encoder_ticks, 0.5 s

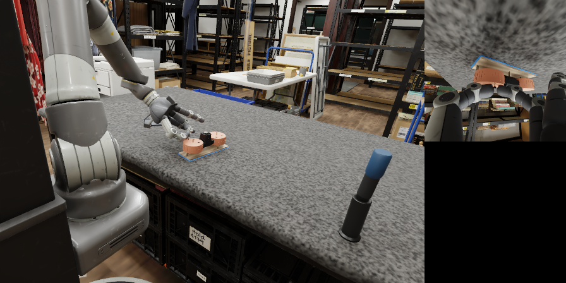R joints -72 23 -39 120 -58 73 19, 485 81 61, 26 -71 -65, 94 34 0, 4, tips 0 -15 157, 30 117 164, 0 13 160, -30 124 157. Torso joints 534. Base. Camera -186 -488 427, 76 52 -40, 59 -81 7
1230,2315,1608,3414,1383,2873,2264,4,0,-15,157,30,117,164,0,13,160,-30,124,157,534,0,0,2048

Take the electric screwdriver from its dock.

1251,2257,1609,3411,1412,2870,2210,4,0,-15,157,30,125,156,0,13,160,-30,125,157,534,0,0,2048
